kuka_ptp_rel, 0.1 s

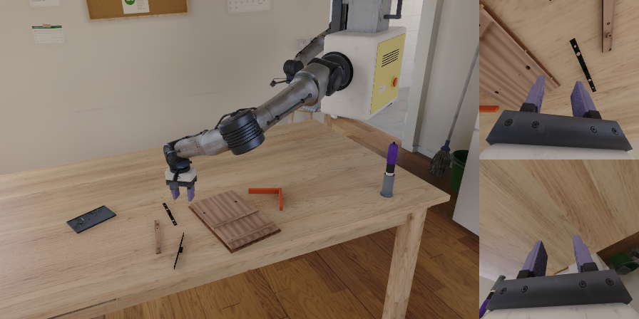R joints 104 44 -124 123 85 -64 47, 419 -201 211, 0 0 -100, 50 -87 0, 46. L joints 10 80 -35 92 79 -67 123, 376 584 89, 0 0 -100, 91 41 0, 46. Torso joints 537. Base. Camera -522 1317 763, 59 -68 -43, -77 -63 -4

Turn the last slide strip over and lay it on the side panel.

L: PTP_REL {A1 0.89, A2 -1.15, A3 0.33, A4 -3.73, A5 0.21, A6 -0.65, A7 0.55}
